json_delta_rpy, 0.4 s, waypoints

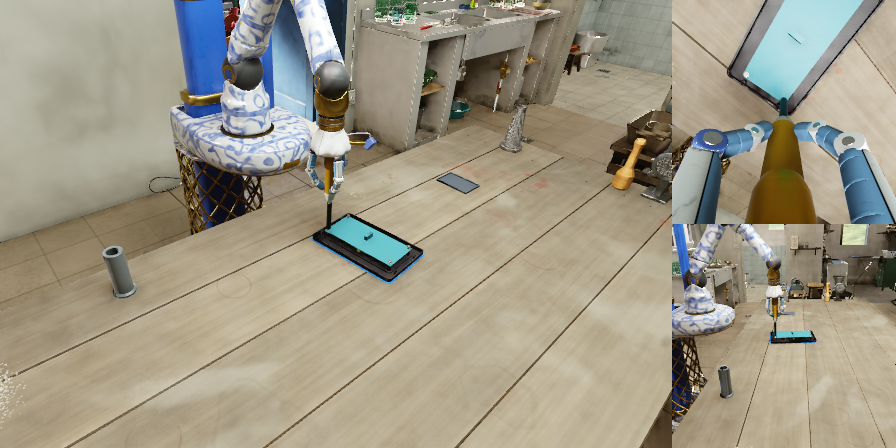R 470 -27 159, 0 2 -100, 22 -98 -2, 22, tips 0 -20 146, 15 10 146, -16 9 146. Base. Camera 1153 -641 679, -60 56 -57, 66 75 4

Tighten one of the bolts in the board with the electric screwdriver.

{"arm": {"position": {"x": 0.7, "y": 0.2, "z": -2.5}, "rotation": {"roll": 0.3, "pitch": -0.6, "yaw": -0.1}, "grip": 0.19, "thumb": {"thumb_x": 0.0, "thumb_y": 33.8, "thumb_z": -22.0}, "index": {"index_x": -38.1, "index_y": -22.7, "index_z": -34.9}, "middle": {"middle_x": 38.3, "middle_y": -21.6, "middle_z": -34.9}}, "base": {"forward": 0.0, "left": -0.1, "turn_left": 0.0}}
